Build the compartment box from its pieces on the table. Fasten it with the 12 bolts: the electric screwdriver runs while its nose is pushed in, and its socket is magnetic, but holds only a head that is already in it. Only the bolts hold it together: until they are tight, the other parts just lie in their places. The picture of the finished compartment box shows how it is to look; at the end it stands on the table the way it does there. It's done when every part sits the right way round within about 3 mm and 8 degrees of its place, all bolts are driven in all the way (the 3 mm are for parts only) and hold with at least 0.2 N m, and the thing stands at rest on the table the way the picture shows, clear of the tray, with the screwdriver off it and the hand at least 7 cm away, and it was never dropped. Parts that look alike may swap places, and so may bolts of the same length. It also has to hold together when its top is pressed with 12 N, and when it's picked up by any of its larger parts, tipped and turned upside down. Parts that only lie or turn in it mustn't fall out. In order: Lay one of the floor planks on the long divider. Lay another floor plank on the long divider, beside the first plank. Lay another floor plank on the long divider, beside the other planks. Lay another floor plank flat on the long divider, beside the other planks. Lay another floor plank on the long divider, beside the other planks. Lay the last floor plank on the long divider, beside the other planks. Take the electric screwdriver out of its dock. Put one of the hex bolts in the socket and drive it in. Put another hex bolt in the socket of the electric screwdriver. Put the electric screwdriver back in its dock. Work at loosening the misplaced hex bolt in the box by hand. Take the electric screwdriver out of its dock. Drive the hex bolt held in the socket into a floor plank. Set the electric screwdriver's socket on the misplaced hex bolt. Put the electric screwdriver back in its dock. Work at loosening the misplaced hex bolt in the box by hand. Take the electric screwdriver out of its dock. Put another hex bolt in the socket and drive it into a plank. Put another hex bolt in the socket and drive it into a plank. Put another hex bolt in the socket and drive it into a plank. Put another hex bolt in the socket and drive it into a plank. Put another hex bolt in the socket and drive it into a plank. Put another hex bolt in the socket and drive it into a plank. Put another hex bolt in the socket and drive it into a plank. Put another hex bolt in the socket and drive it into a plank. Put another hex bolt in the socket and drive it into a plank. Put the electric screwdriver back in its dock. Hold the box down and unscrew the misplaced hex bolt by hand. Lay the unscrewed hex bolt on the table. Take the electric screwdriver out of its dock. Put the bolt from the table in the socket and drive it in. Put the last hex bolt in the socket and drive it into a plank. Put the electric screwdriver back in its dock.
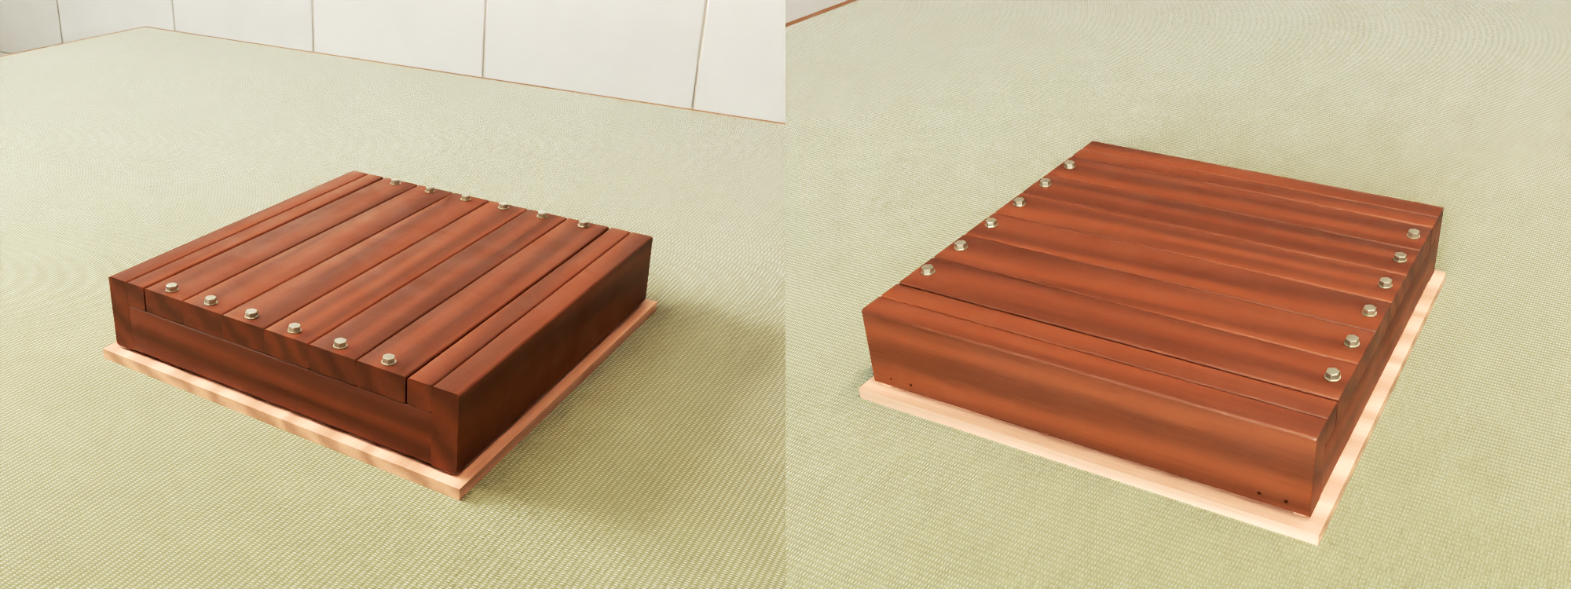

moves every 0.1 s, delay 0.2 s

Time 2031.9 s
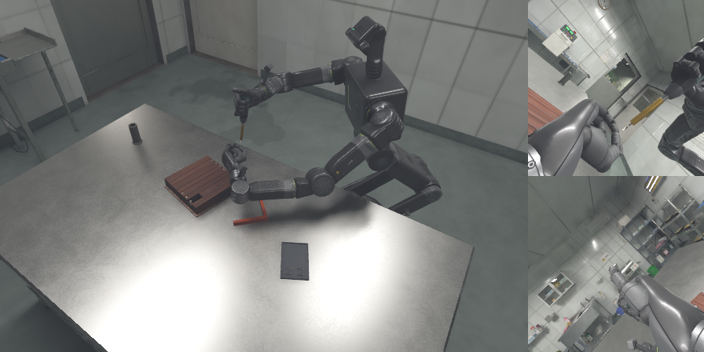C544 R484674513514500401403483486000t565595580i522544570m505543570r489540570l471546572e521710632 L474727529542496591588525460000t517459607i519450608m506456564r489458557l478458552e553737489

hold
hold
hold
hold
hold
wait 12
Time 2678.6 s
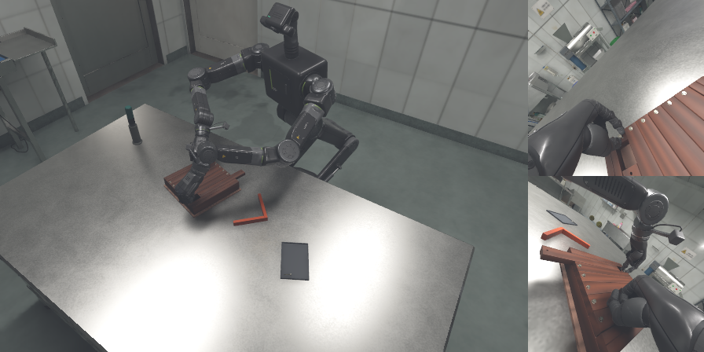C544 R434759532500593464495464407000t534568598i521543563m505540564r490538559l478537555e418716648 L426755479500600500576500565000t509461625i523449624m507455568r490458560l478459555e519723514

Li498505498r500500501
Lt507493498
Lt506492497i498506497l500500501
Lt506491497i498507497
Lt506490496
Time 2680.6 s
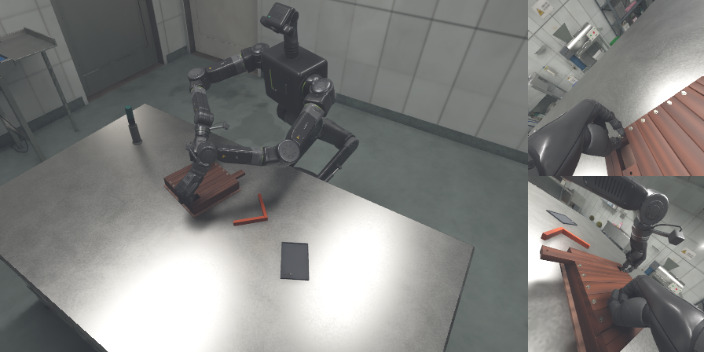C544 R434759532500593464496464407000t534568598i521543563m505540564r490538559l478537555e418716648 L426755480500600500576500565000t509461624i523450625m507455570r490458561l478459556e519723514

Rt499488509 Li498505498
Lt507493497i498506497
Lt507492497i498507497
Lt506491497i498508497
Lt506490497
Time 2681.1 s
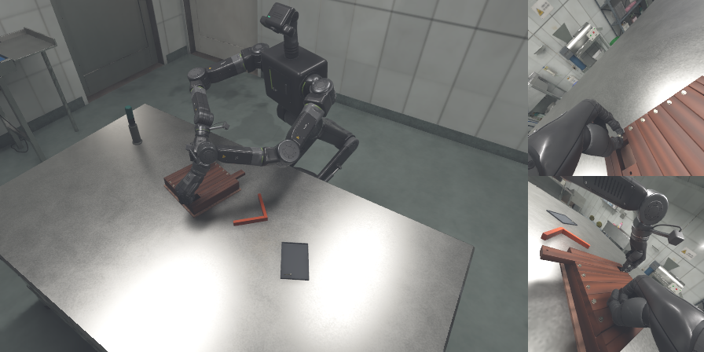C544 R433759532500593464496464407000t534568598i521543563m505540564r490538559l478537555e418716648 L426755479500600500576500565000t512462625i520448625m507455570r490458561l478459556e519723514

hold
hold
Lt501502500i500497500
Rt498488510 Lt500504500i499494500
Lt499504499
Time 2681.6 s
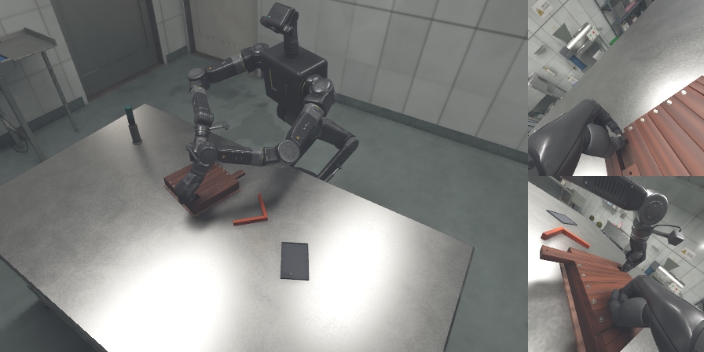C544 R433759532500593464496464407000t534568598i521543563m505540564r490538559l478537555e418716648 L426755479500600500576500565000t516463625i517447625m507455570r490458561l478459556e520723514

Lt496501499i503497500
Lt492499500i507501500
Lt490496500i509504500
Lt493494500i506506500
Lt499493500i501506499
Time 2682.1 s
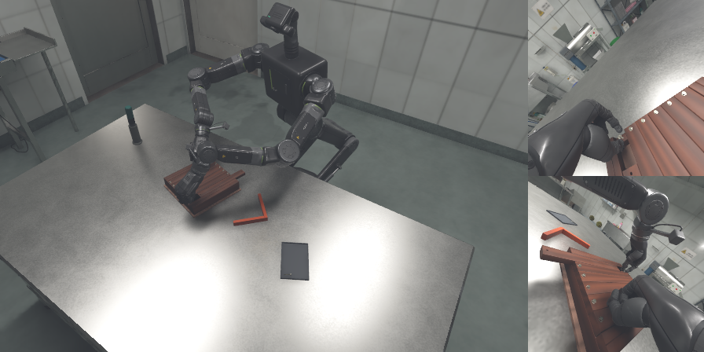C544 R433759532500593464495464407000t534568598i521543563m505540564r490538559l478537555e418716648 L426755479500600500576500565003t510467625i521443625m507455570r490458561l478459556e519723514

Lt504491499i496509498
Rt498488509 Lt507490498i495510497
Lt508494499i497505498
Lt508495499i498505498
Lt508495498
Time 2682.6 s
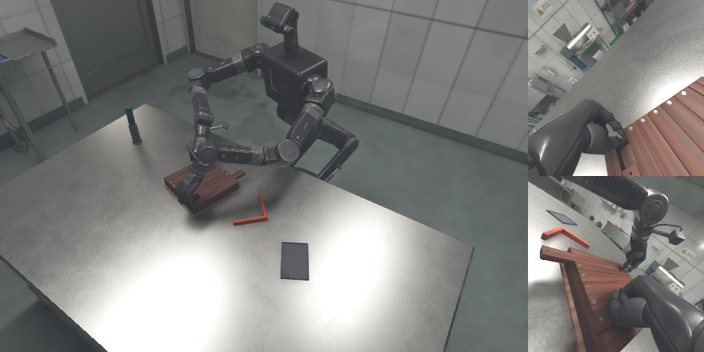C544 R433759532500593464495464407000t534568598i521543563m505540564r490538559l478537555e418716648 L426755480500600500576500565000t509460625i522450625m507455570r490458561l478459556e519723514

Lt507494498i498506497
Lt507493497
Li498507496
Lt506491497i498508497
Lt506490497
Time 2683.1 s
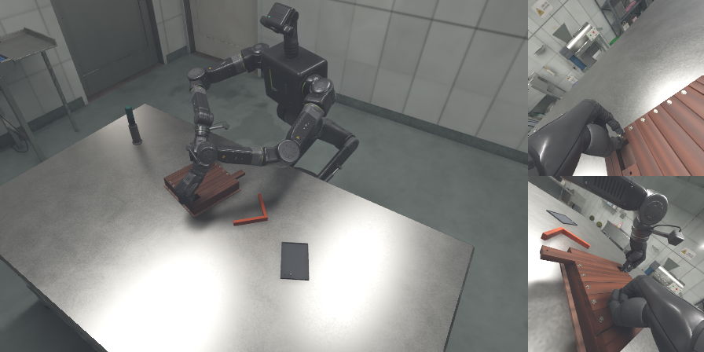C544 R433759532500593464496464407000t534568598i521543563m505540564r490538559l478537555e418716648 L426756479500600500576500565000t513462625i520448625m507455570r490458561l478459556e519723514

hold
Lt502501500i500498500
Rt498489510 Lt501504500i500495500
Lt500504499i499495499
Lt497502499i501497500
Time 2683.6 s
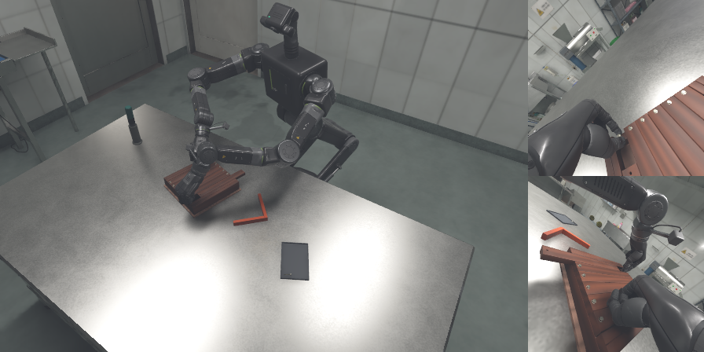C544 R433759532500593464496464407000t534568598i521543563m505540564r490538559l478537555e418716648 L426755479500600500576500565000t516464625i516447625m507455570r490458561l478459556e520723514

Lt493500500i505499500
Lt490497500i508503500
Lt491495500i508505500
Lt497494500i503506500
Rt498488509 Lt503492499i498507498
